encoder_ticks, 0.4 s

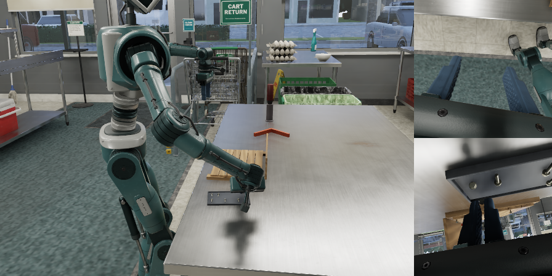R joints 12 61 -46 75 130 -57 69, 365 -316 27, 12 78 -61, -99 16 0, 6. L joints 72 76 -80 119 83 -85 13, 373 336 230, 0 0 -100, -50 -86 1, 56. Torso joints 475. Base. Camera -9 -1483 631, 19 93 -32, 98 -21 -2
2187,2743,1522,2902,3525,1396,2829,6,2869,2911,1135,3398,2990,1076,2192,56,475,0,0,2048

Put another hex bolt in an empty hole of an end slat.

2281,2796,1443,3071,3325,1417,3031,0,2869,2911,1135,3398,2991,1076,2192,56,475,0,0,2048
